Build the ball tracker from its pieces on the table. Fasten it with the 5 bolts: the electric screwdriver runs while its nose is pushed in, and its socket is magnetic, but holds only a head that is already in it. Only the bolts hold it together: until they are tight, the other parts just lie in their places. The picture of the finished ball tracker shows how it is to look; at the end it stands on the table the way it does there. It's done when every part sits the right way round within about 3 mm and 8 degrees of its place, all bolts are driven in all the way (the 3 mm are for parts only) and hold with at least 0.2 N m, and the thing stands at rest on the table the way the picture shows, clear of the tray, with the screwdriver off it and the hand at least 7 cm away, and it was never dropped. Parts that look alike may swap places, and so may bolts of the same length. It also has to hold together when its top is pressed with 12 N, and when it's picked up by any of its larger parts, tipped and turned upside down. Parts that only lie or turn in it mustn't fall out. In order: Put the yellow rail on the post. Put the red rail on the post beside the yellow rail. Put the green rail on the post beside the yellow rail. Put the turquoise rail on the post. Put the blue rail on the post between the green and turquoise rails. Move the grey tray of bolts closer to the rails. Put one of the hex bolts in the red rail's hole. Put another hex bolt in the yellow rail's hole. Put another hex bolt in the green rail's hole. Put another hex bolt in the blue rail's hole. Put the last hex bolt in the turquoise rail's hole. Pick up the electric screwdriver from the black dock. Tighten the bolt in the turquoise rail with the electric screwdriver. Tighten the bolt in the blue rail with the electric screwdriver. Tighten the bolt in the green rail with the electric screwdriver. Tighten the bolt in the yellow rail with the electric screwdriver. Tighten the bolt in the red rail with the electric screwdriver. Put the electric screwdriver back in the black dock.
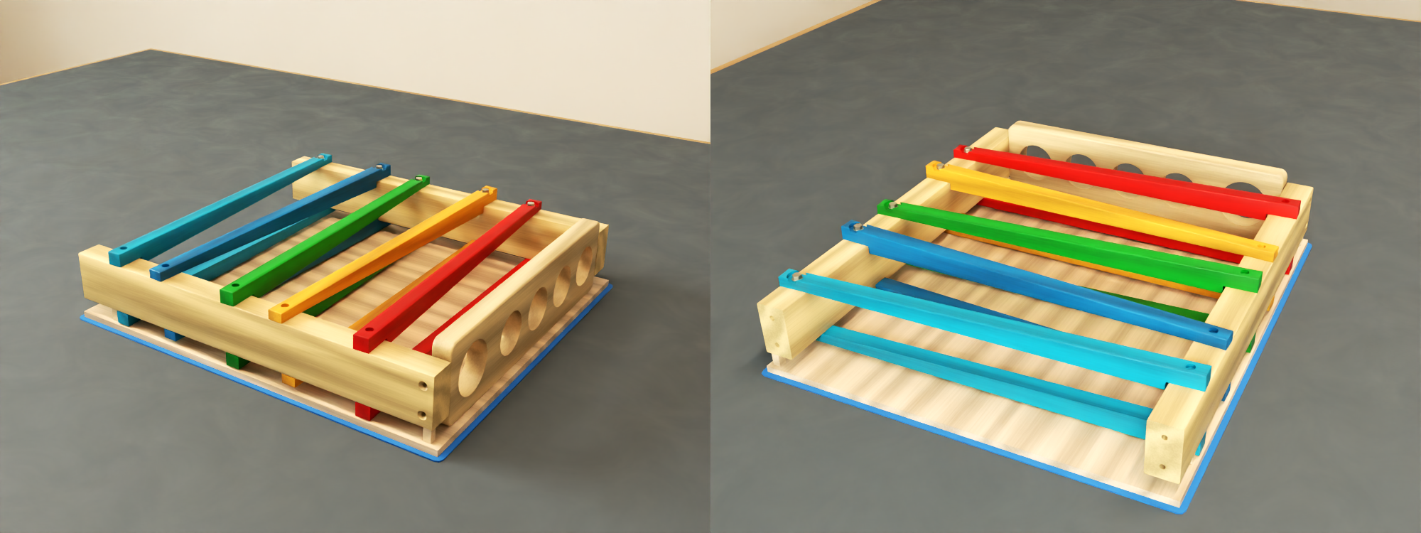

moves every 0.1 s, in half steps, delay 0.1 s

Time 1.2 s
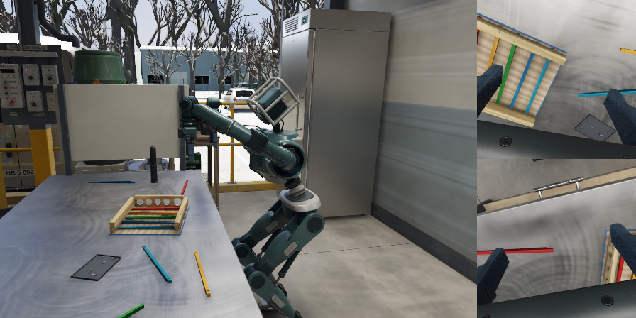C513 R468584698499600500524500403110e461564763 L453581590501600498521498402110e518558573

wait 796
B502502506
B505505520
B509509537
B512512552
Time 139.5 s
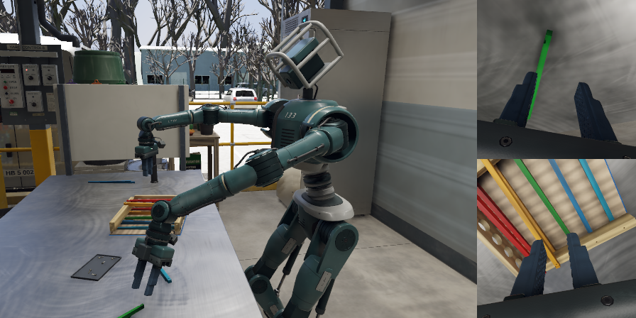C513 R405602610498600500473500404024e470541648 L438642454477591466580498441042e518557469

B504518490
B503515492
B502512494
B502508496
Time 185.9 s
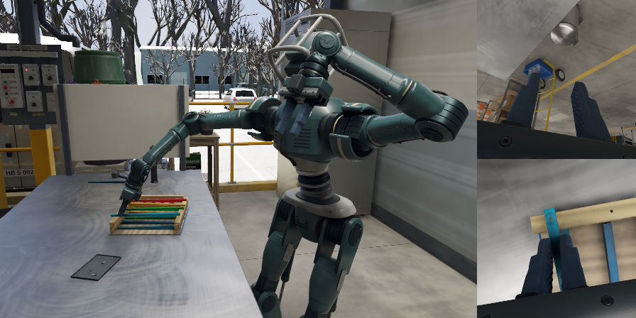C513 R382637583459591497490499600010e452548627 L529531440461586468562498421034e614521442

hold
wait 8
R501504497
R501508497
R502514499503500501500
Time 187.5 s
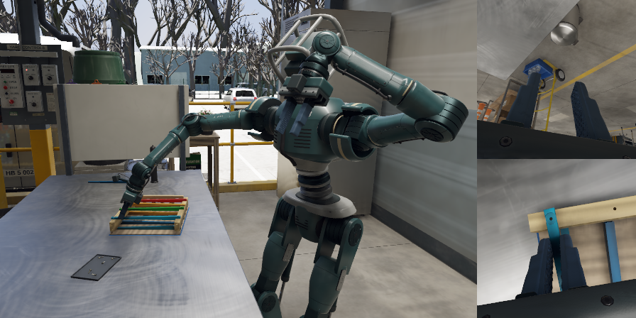C513 R382641583458591498490498599010e452549626 L529531440461586468562498421034e614521442

R500504500
hold
R500502500
hold
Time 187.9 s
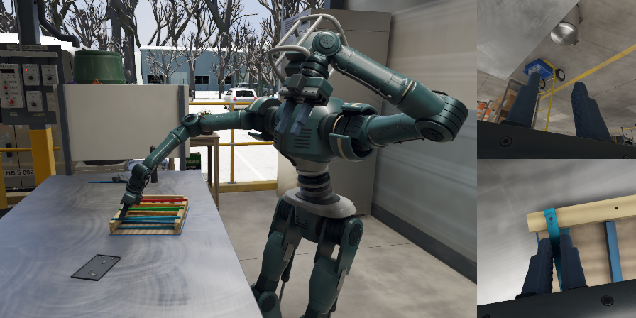C513 R382641583458591498490498599010e452550626 L529531440461586468562498421034e614521442

hold
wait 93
R500502500500500500515
R500502500500500500514
hold
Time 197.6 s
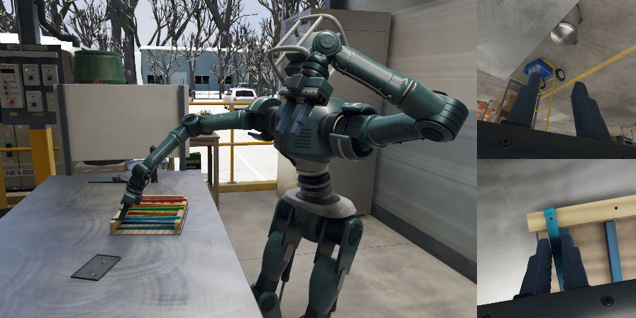C513 R382642583458591498490498599017e452550626 L529531440461586468562498421034e614521442

R500496500 L501500497500498500500
R500490500 L502502495503494501508
R500478500 L502508490508486503500
R499466498 L501512484513478505500
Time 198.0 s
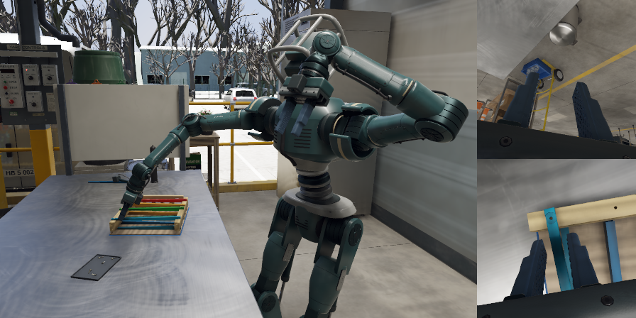C513 R382640583458591498490498599024e452549626 L529531439462586468564499423042e614521442

R499458498 L500514478516474506500
R499458498 L501516475516470506500
R500468500 L502516472517466507500
R500480500 L501516475517468507500
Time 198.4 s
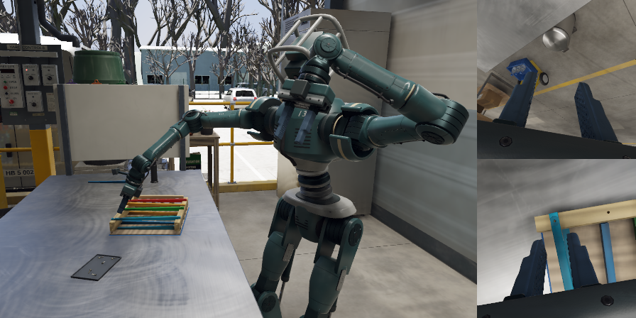C513 R382632582458591498490498599024e452546629 L529534435464589470578510438042e614522442

R498490501 L501516475519468507500
L502518472519466507500
L501518470519466507500
L502518472519466507500
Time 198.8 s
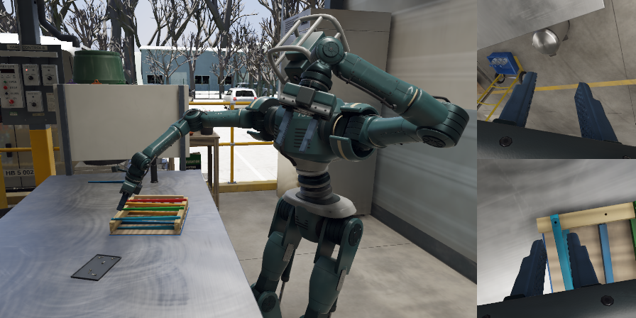C513 R382630583458591498490498599024e453545630 L530538429466590474589522461042e614524442

L500518473519466507500
L500518473519466507500
L501518475517466507500
L501518475517466507500
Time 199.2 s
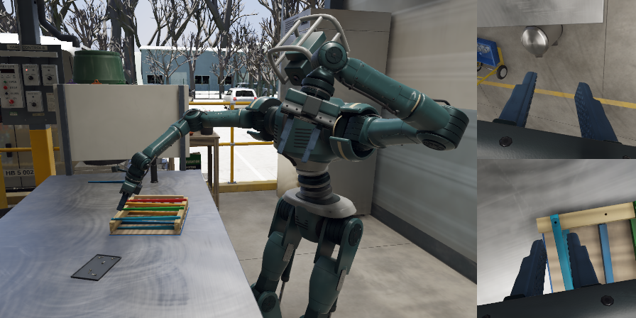C513 R382630583458591498490498599024e453545630 L530542424468592478595530487042e614525441

L503518474517466507500
L505520473518466505500
L508522474515466504500
L510520475515466504500
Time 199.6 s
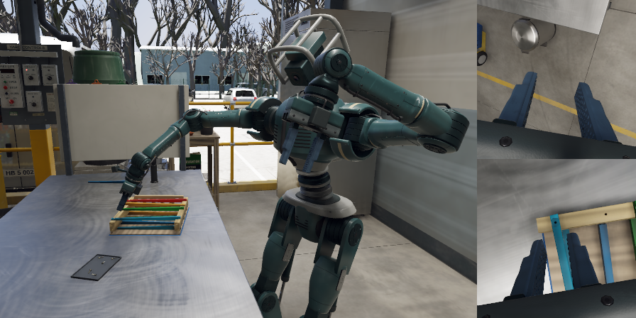C513 R382630583458591498490498599024e453545630 L531546419469593482593534515042e615527441

L512522474514466502500
L512524474514464502500
L511524472512462503500
L512524474513464505500
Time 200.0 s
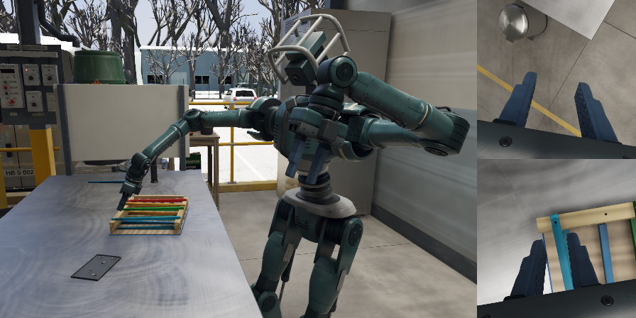C513 R382630583458591498490498599024e453545630 L534551414471594484585533541042e615529441

L515526475515464504500
L514526473514464502500
L512526474514464502500
L512526474514462502500
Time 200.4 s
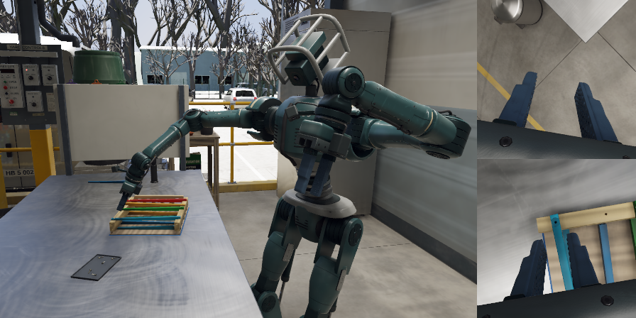C513 R382630583458591498490498599024e453545630 L536556409473595487570529565042e616530441

L513524476514462502500
L512522474514464502500
L512522474515464504500e501498502
Re499496498 L515524475514464502500
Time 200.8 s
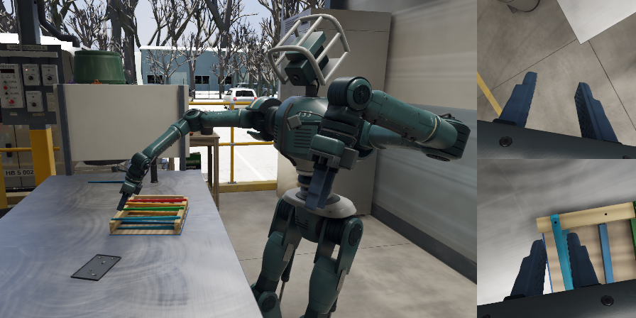C513 R382630583458591498490498599024e453545630 L539561404474596490549522584042e616532441

L517522476512464501500
L516524479510464502500
L521530479509464500500
L524528480511464499500
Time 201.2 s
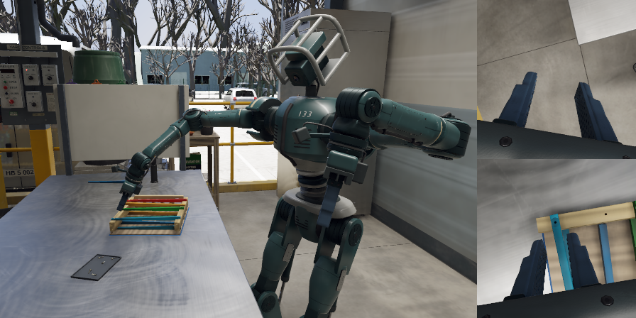C513 R382630583458591498490498599024e453544630 L542566399475596492525515596042e617531441

L525530479511462499500
L527530478510460497500
L527530478508462498500
L525528479509462500500
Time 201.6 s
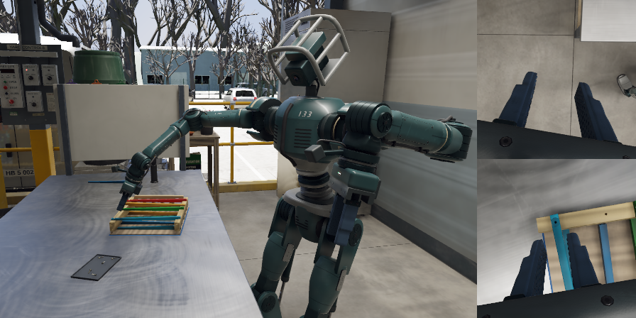C513 R382630583458591498490498599024e453544630 L547573395478597492497507600042e618533441

L525526479511462499500
L525528479510462497500
L524528480510462497500
L525528479509462500500
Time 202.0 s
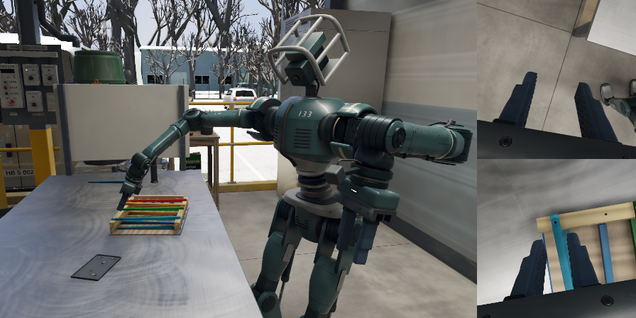C513 R382630583458591498490498599024e453544630 L552578391481598494470500595042e619534441

L525528479509462500500
L526526481508464498500
L524526482508464498500
L525526483508464498500
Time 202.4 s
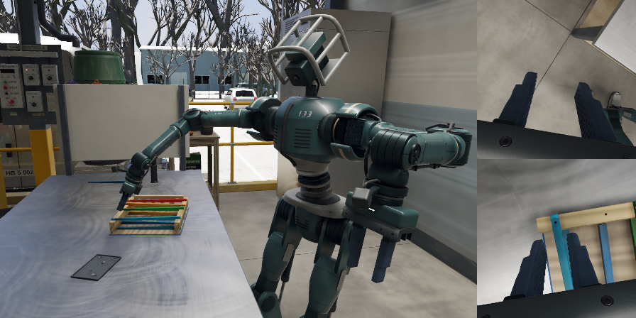C513 R382630583458591498490498599024e453544630 L557584386483598495446494584042e619536441

L530526483507462497500
L535526485505460496500
L538526486505460496500
L539524488505462496500
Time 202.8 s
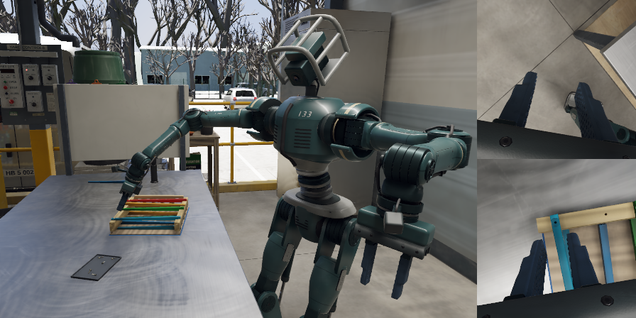C513 R382630583458591498490498599024e453544630 L563589383486599496424492565042e619537441

L537524489505462496500
L537524489505462496500
L539524488505460496500
L540524487505460496500
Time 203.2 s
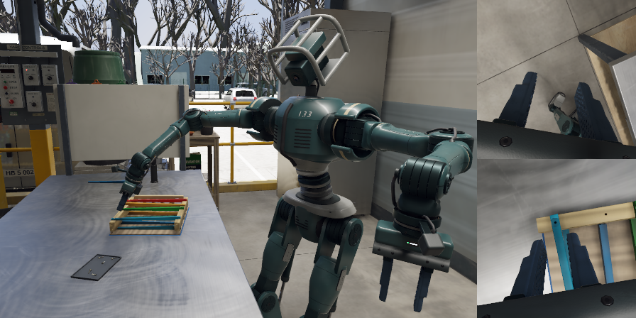C513 R382630583458591498490498599024e453544630 L571594380490599496409493541042e621538442

L538524486505462496500
L536522487503464496500
L534524488503464496500
L537524489505462496500
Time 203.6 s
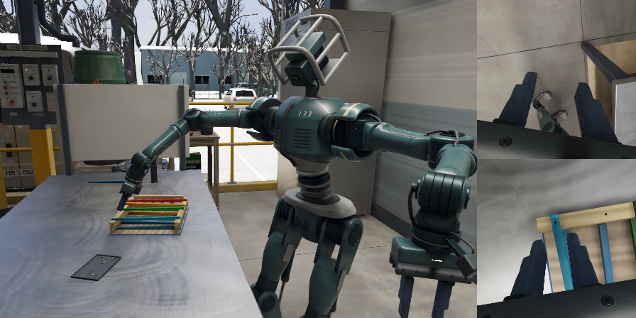C513 R382630583458591498490498599024e453544630 L579599377494600497401494514042e622539442

L535524490505464496500
L531524492505468496500
L525518492503474496500
L515512495501482497500
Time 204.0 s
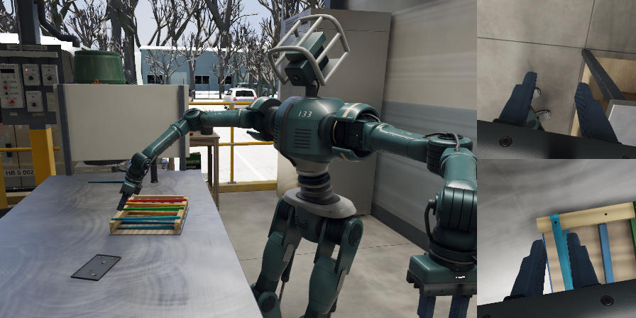C513 R382630583458591498490498599024e453544630 L586604375497600499401497489042e621541442

L507506497
L504502498500498500500
hold
hold
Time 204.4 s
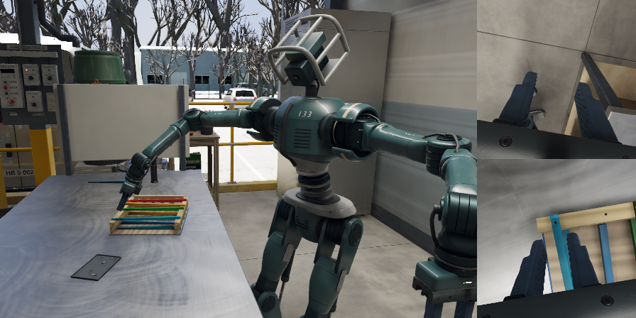C513 R382630583458591498490498599024e453544630 L587606374498600499401498483042e620541442

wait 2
B499498497
B498494491
B496489483
B494483475
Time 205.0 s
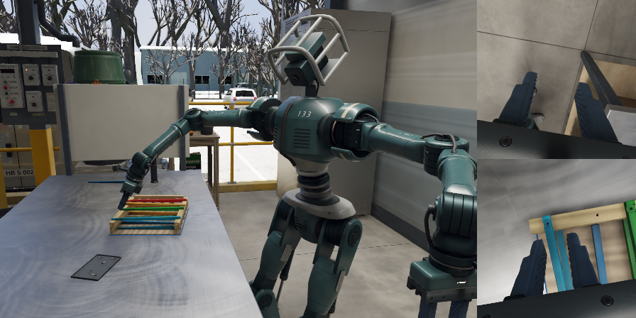C513 R382630587458591499491498600024e453544632 L584606375498600499401498485042e619541442

B492478468
B491474462
B489471456
B488468451
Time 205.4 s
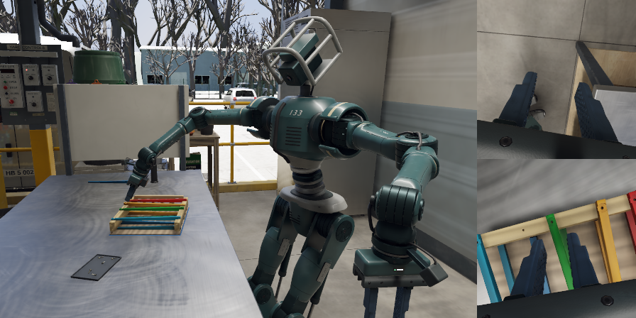C513 R382630615458591503501498600024e456544651 L562606385498600499400498495042e605541447

B486466447
B486464445
B485463444
B485462443
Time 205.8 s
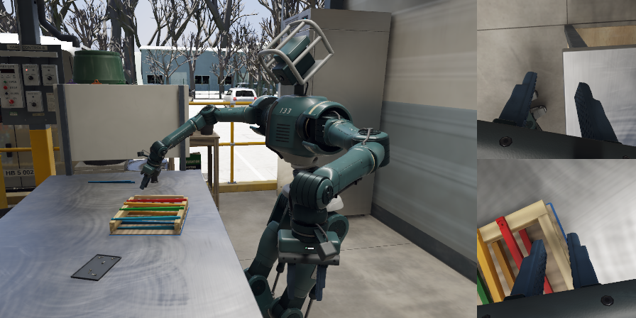C513 R387630659459591509516498599024e466544682 L530606403498600500401498510042e583541458

B485463444
B486464445
R502500499 B487466448
B488469452
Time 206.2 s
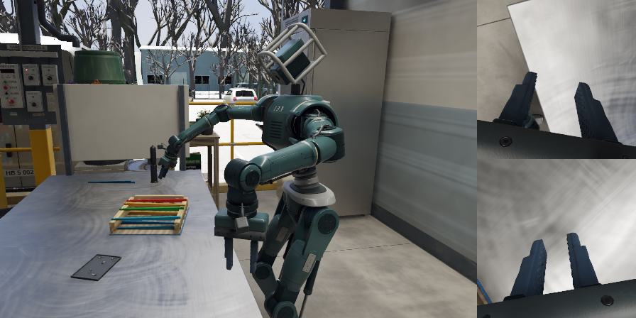C513 R400630704461591515532498595024e482544714 L499606429498600500403498526042e560541474

L500500500 B489472458
B491476463
B493480470
B495485477
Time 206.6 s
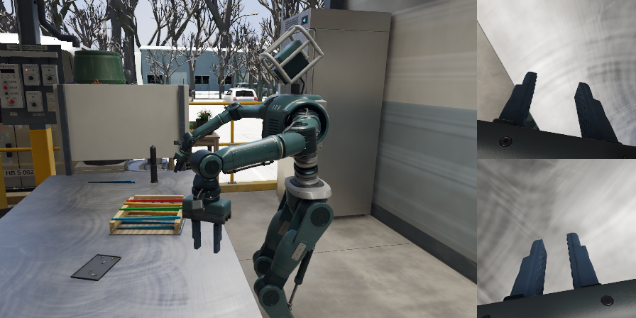C513 R415631735463591520543498590024e498544736 L480605450498600500407498537042e545541488

B496490484
B498495492
B500497495
B503494492
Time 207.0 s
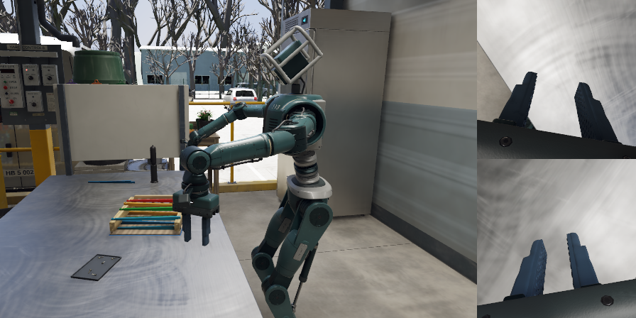C513 R420630745464591521547498588024e505544745 L474605457498600500409498541042e539541495

B505489483
B508483474
B510477465
B511473458
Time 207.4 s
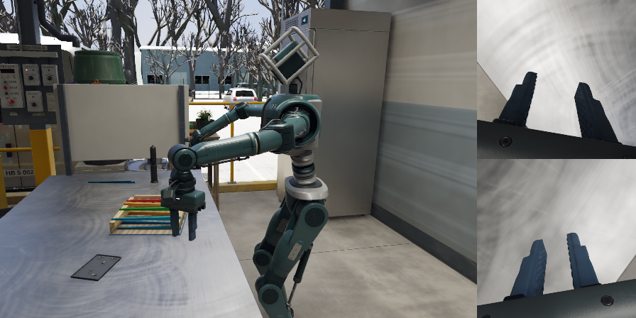C513 R424630758465591524552498586024e508544751 L462606468498600501411498546042e531541500

B512469453
B514466448
B515463444
B515462441
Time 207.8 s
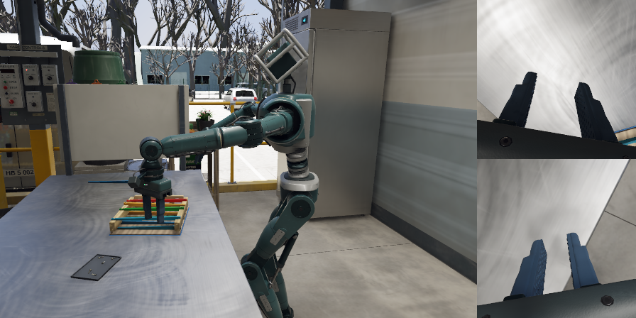C513 R438630790469591528563498577024e520544771 L435606497498600501419498558042e509541518

B515461440
B515461440
B515462442
B515464444
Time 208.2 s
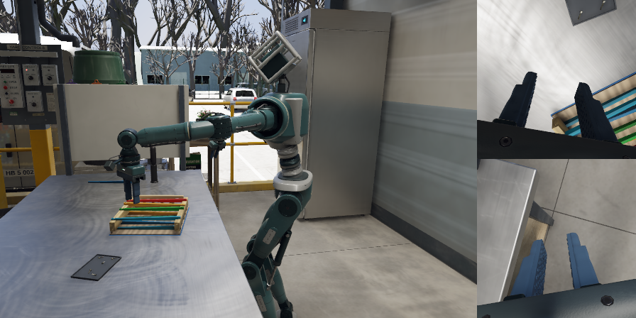C513 R462630826474591533576498565024e538544793 L407606539498600501430498571042e484541546

B514467448
B512470453
B511474459
B509478466
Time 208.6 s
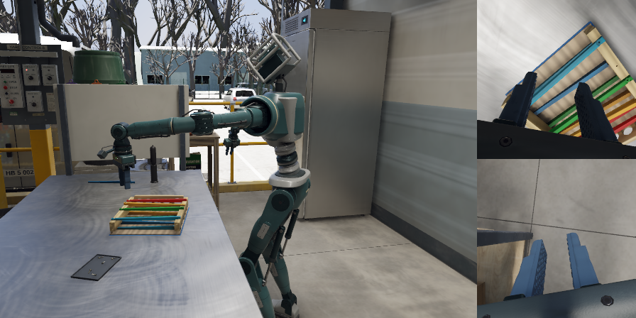C513 R486631853479591537585498553024e558544810 L390606577498600501441498581042e466541574

B507483474
B505489482
B503494491
B503497494
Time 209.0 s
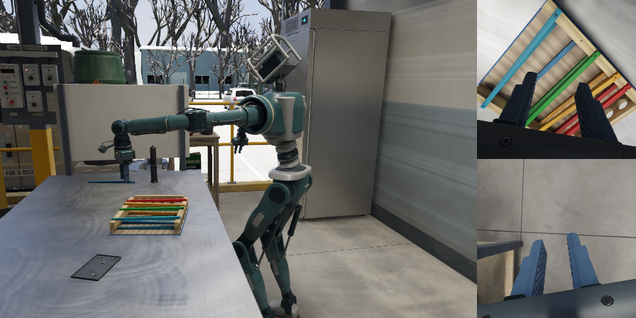C513 R499631865482591538588498547024e569544817 L384605596498600501447498585042e459541590

B509496487
B519493472
B528488457
B536484446
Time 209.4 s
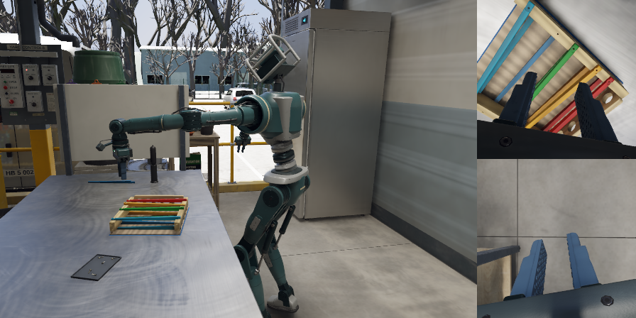C513 R506630872484590539591498542024e572544820 L376606609498600502452497588042e453541598

B542480436
B547478429
B550476424
B551476423
